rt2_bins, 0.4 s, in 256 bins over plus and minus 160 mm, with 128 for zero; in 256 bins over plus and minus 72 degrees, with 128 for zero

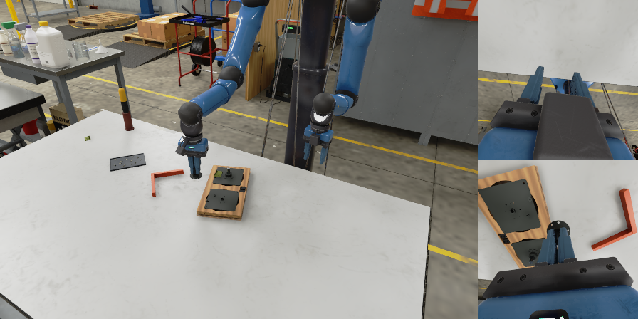R 647 -153 121, 0 0 -100, 36 -93 0, 9. L 361 201 124, 2 0 -100, -6 -100 0, 52. Base. Camera 1394 447 791, -73 -41 -55, -49 87 1

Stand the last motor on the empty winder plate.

0 128 128 128 128 128 128 255 128 128 128 128 128 128 114 128 193 128
